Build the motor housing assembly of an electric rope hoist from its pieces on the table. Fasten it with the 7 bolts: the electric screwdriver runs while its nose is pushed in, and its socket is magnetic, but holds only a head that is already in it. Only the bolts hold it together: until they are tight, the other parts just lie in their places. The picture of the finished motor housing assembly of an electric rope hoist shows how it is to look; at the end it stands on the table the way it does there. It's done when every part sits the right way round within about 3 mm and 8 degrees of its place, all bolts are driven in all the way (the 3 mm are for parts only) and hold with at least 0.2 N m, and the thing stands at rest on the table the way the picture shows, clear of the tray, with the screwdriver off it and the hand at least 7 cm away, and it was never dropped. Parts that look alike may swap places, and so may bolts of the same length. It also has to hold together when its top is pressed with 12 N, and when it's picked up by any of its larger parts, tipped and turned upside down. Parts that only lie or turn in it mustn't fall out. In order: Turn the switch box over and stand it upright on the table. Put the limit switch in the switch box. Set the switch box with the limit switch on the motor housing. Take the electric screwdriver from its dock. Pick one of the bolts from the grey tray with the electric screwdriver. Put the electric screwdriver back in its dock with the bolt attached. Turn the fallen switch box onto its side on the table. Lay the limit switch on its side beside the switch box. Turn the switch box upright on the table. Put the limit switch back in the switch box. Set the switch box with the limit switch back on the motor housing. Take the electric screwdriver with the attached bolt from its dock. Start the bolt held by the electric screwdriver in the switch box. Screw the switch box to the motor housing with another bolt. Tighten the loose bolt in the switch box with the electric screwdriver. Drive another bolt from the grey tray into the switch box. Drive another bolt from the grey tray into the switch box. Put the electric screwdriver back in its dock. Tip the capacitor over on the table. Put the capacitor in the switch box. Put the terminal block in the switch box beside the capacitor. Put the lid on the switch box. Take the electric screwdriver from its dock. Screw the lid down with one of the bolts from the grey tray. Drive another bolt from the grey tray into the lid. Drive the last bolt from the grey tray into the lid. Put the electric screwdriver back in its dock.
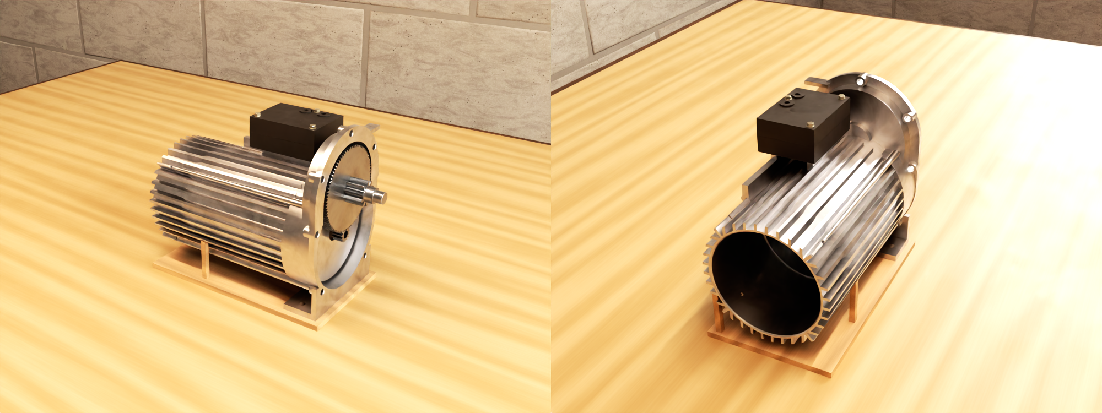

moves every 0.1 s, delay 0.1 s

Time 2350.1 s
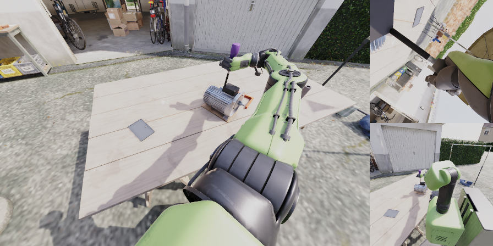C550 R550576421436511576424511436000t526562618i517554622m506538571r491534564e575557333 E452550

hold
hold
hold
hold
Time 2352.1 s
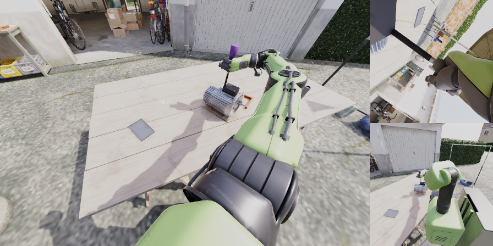C550 R550577421437512577424512436000t526562618i517554622m506538571r491534564e575557333 E452550

hold
hold
R500504501501500501500
hold
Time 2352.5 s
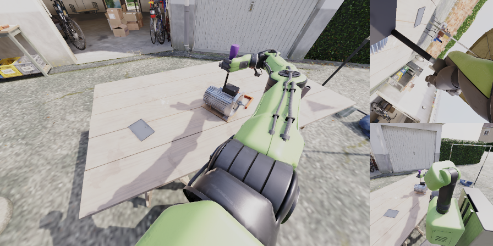C550 R550577422437512577424512436000t526562618i517554622m506538571r491534564e575557333 E452550

hold
hold
hold
hold
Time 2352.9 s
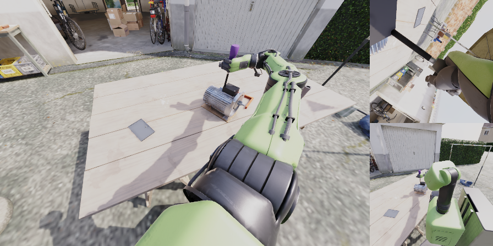C550 R550577421437512577424512436000t526562619i517554622m506538571r491534565e575557333 E452550

R500503501
R500502501
R500500500501500501500
R500499500501499501500
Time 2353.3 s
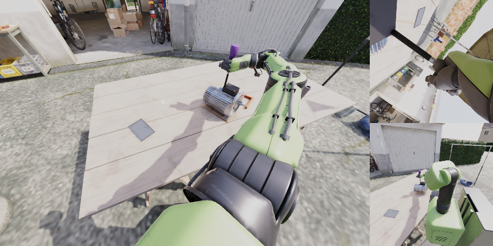C550 R550577421437512577424512436000t526562618i517554622m506538571r491534564e575557333 E452550

R500499499
hold
R500500500
hold
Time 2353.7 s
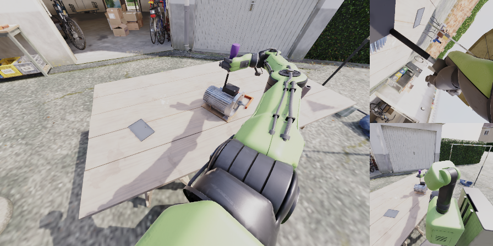C550 R550576421436511576425512435000t526562618i517554622m506538571r491534564e575556333 E452550

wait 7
R500500500
R500498499
R500497499500499501500
R500495499
R500494499
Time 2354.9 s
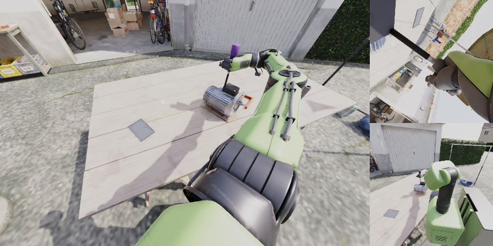C550 R550576420436510576425511435000t526562618i517554622m506538571r491534564e575557332 E452550

R499493499
R499493499
R500493500
R500492500
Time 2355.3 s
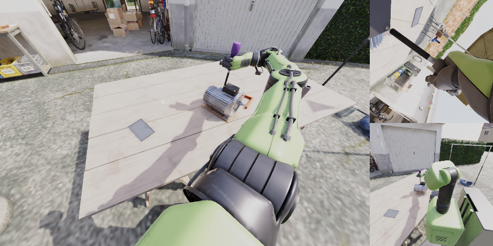C550 R550574420436510576425511435000t526562618i517554622m506538571r491534564e575556333 E452550

R500488499
R499486498500499499500
hold
hold
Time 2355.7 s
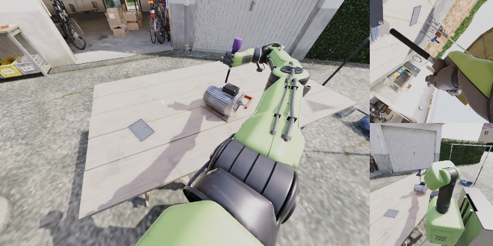C550 R550569420435510575425511434000t526562618i517554622m506538571r491534564e575554333 E452550

R500499500
hold
hold
hold
hold
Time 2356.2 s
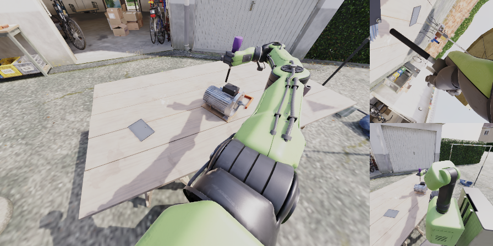C550 R550569420435510575425511434000t526562618i517554622m506538571r491534564e575553333 E452550

R500499499499500500500
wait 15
Rt485521486
hold
hold
hold
hold
hold
hold
hold
hold
R499495499
R499487499e500489500
R500479499e500480500
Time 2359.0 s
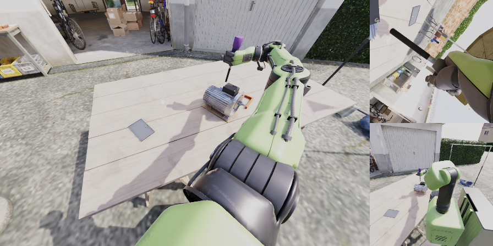C550 R550568420435510575426511434000t526562619i517554622m506538571r491534564e575553333 E452550

R500473499e500473500
R499471499e500471500
R499470499e500469500
R500471499e500469500
